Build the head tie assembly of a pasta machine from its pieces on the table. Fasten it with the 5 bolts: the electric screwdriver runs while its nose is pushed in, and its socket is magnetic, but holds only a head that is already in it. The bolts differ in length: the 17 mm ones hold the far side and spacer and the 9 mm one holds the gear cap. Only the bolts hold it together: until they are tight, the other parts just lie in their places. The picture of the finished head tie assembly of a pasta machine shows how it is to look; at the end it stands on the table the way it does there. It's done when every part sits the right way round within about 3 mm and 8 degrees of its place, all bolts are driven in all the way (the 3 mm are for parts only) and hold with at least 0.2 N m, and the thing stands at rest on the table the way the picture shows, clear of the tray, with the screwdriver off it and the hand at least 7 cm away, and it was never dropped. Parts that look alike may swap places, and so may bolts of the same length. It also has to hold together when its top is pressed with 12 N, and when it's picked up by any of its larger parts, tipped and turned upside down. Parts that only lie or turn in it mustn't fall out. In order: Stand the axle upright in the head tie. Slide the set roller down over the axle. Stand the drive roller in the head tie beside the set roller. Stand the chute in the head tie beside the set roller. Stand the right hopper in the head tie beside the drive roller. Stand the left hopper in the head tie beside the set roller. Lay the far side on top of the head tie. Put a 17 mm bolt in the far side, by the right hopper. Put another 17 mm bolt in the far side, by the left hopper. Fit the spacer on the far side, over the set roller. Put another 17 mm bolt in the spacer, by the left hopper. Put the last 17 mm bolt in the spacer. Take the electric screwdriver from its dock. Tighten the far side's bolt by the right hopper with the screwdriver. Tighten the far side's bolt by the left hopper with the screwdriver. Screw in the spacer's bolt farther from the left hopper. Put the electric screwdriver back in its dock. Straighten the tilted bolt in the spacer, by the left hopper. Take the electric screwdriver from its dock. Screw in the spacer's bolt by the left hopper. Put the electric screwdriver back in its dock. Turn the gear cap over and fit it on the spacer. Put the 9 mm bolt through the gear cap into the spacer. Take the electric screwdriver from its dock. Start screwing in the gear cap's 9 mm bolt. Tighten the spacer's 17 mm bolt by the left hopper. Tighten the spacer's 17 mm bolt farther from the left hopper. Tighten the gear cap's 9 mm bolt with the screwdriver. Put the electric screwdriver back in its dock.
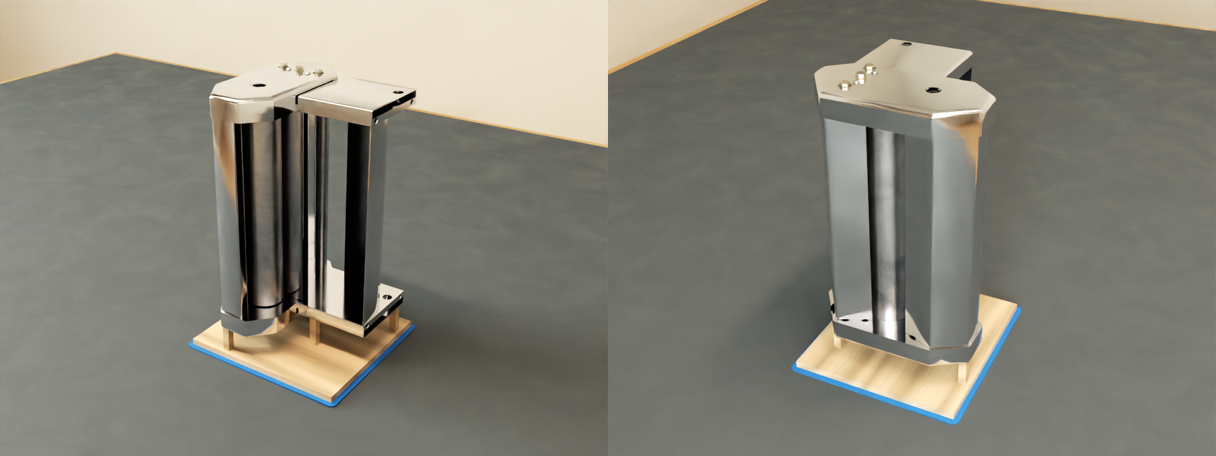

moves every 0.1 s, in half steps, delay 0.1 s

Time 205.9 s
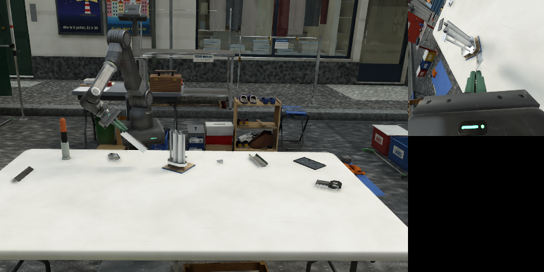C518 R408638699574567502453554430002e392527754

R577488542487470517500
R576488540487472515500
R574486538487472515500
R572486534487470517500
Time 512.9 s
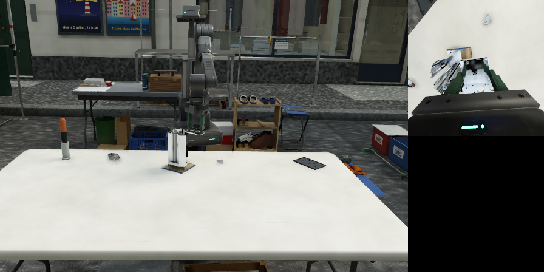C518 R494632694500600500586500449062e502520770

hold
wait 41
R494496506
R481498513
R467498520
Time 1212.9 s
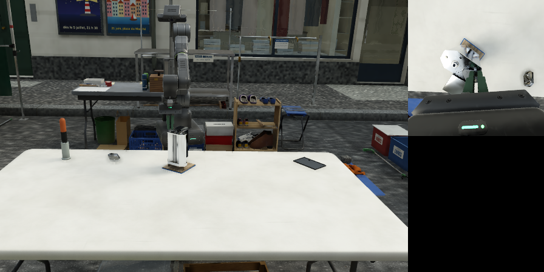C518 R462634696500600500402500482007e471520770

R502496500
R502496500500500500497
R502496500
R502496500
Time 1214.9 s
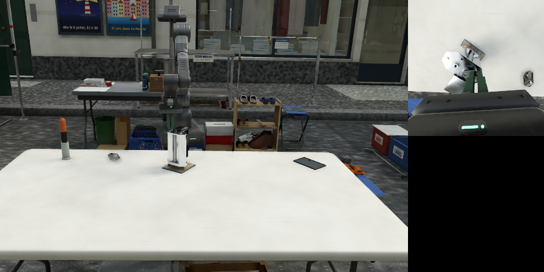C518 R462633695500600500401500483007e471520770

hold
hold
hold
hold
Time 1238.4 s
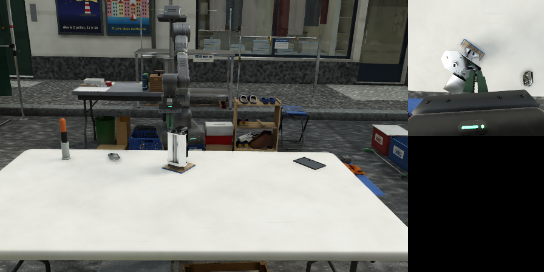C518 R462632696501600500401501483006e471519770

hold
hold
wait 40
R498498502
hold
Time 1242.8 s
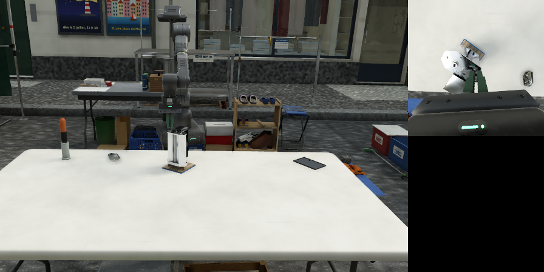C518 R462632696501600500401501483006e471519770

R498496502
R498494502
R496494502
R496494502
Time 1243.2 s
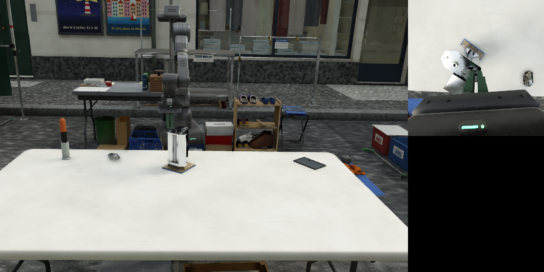C518 R462632696501600500401501483007e471519771

R496494504
R496492504
R496492502
R496492502
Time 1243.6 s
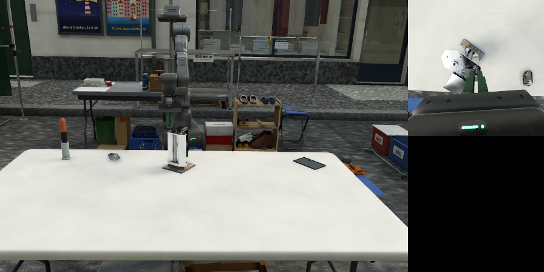C518 R461631696501600500401501483007e470519771

R494496502
R496496502500500500508
R500498502
hold
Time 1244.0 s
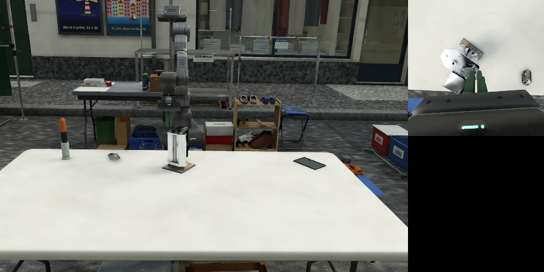C518 R460630696501600500401501483005e470519772

hold
R500500502500500500497
hold
hold
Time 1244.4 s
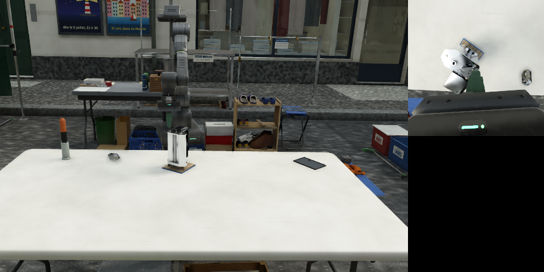C518 R461630696501600500401501483000e470519772

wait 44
R500496502
R500492502
R500486502500500500520
R500482502
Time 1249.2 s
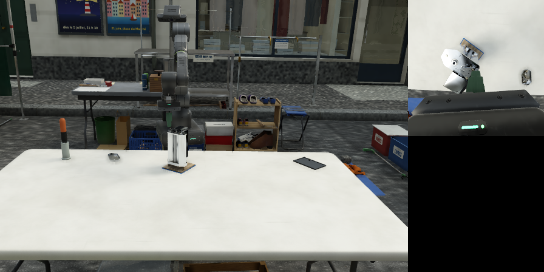C518 R461629696501600500401501483000e470519772

R500480500498500500540
R500480500498500500540
R500482502500500500540
R500486504500500500526
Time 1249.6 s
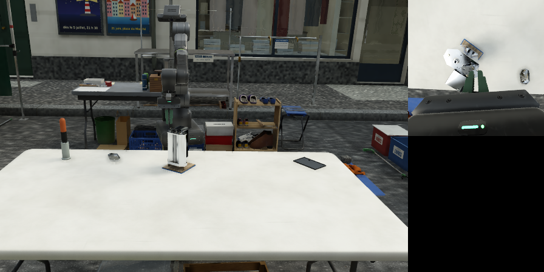C518 R460626696501600499401501483019e470518774

R500490502500500500500
hold
hold
hold
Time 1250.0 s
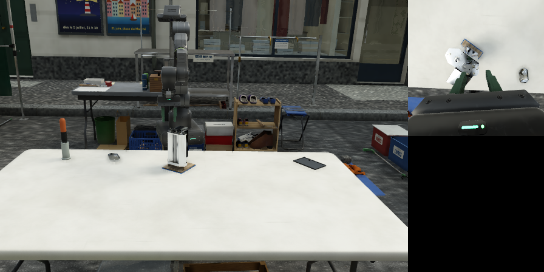C518 R460624696501600500401501483045e470517775

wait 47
R506502502500496500504
R514512501500490500500
R520518501502482498500
R520518501502474496500
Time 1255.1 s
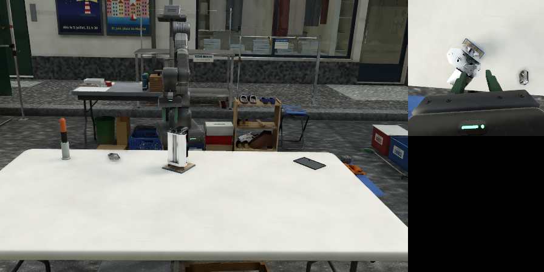C518 R462626696501600500403501478045e470518775

R516516501502470496504
R512516501502468498497
R510518501500474498500
R506522504500488498500
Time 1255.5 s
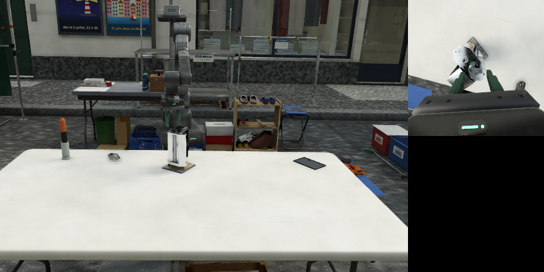C518 R466630696503600502410504457049e472519772

R502520504
R500510502
hold
hold
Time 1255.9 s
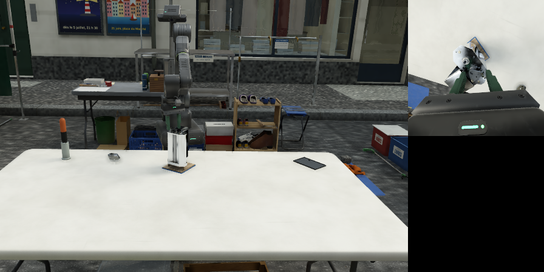C518 R466633696504600502411504454046e472520769

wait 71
R500500502
R500502500
R500504498
R498506500
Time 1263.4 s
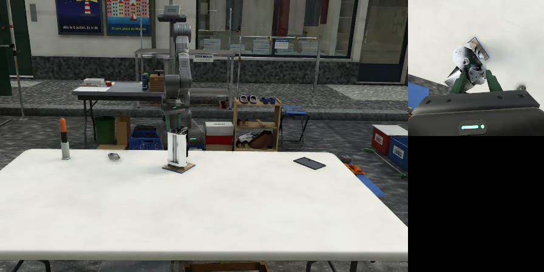C518 R466634696504600502411504454046e472520769

R498506502
R500506502
R500504502
R500502502
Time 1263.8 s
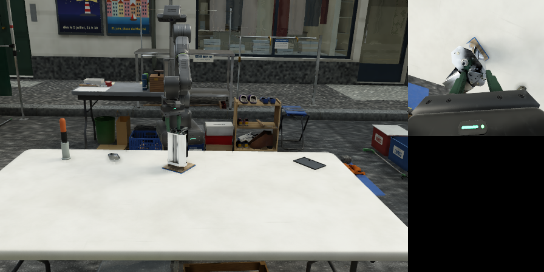C518 R466635696504600502411504454046e472520768

hold
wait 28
R500498502500498500494
hold
hold
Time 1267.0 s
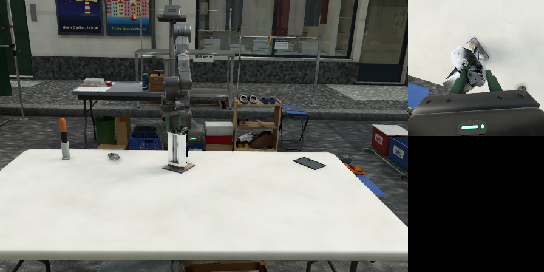C518 R466635696504600502411504454046e472520768

R500500502500500500504
hold
hold
R500498502498500500497
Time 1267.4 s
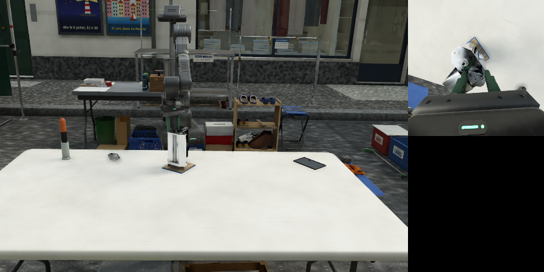C518 R466635696504600502412504453040e472520768

hold
hold
R500500502500500500507
hold
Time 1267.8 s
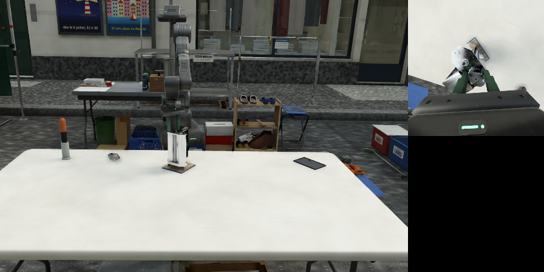C518 R466635696504600502412504453038e472520768

R498500502500500500506
hold
hold
R498498500
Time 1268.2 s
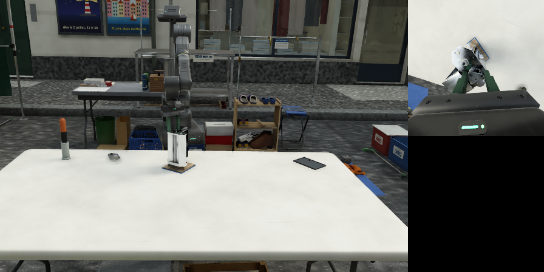C518 R466635696504600502412504453038e472520768

R498498500500500500490
R498498500500502500504
hold
hold
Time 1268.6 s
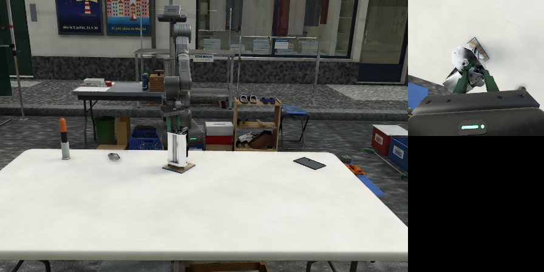C518 R466635696504600502412504453036e472520768

hold
hold
hold
hold
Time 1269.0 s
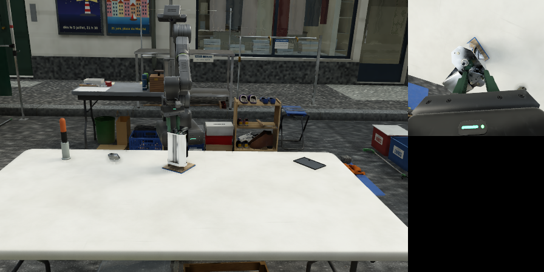C518 R466635696504600502412504454037e472520768

hold
hold
hold
hold
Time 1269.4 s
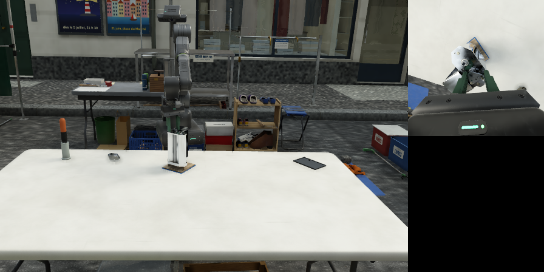C518 R466635696504600502411504454037e472520768

hold
hold
hold
hold
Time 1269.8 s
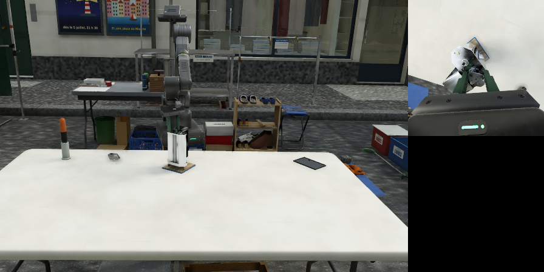C518 R466635696504600502411504454037e472520768

hold
hold
hold
hold
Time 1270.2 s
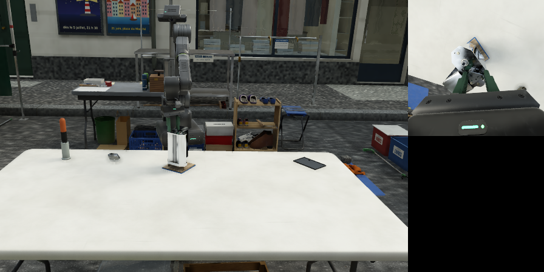C518 R466635696504600502411504454037e472520768

hold
hold
hold
hold
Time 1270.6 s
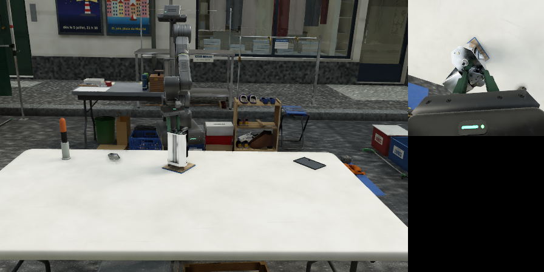C518 R466635696504600502411504454037e472520768

hold
hold
hold
hold
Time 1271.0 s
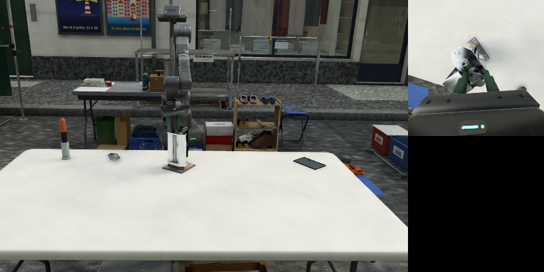C518 R466635696504600502411504454037e472520768

hold
hold
hold
hold
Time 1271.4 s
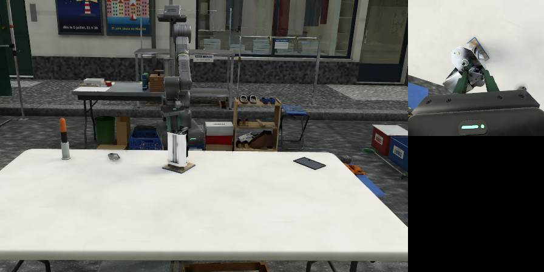C518 R466635696504600502411504454037e472520768

hold
hold
hold
hold
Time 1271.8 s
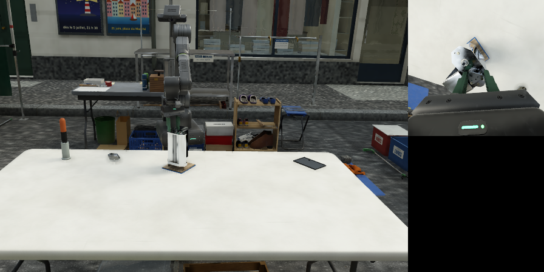C518 R466635696504600502411504454037e472520768

hold
hold
hold
hold
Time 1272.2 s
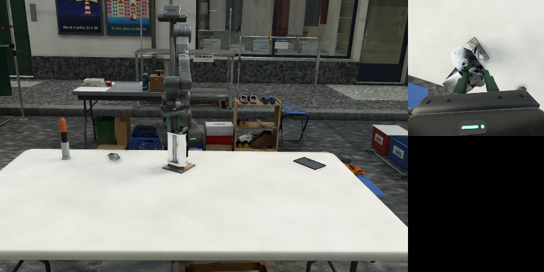C518 R466635696504600502411504454037e472520768

hold
hold
hold
hold
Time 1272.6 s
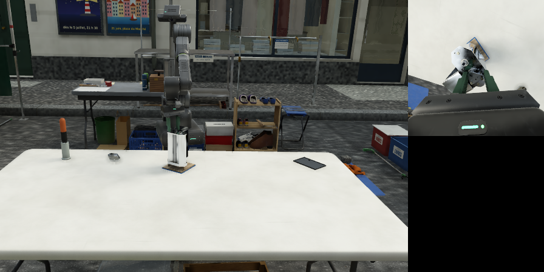C518 R466635696504600502411504454037e472520768

hold
hold
hold
hold
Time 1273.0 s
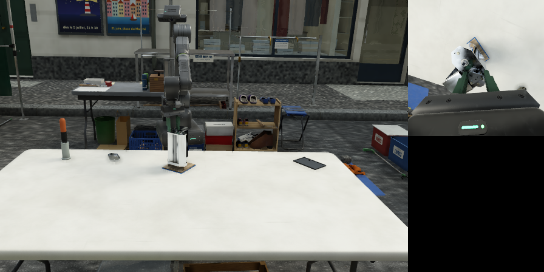C518 R466635696504600502411504454037e472520768

hold
hold
hold
hold
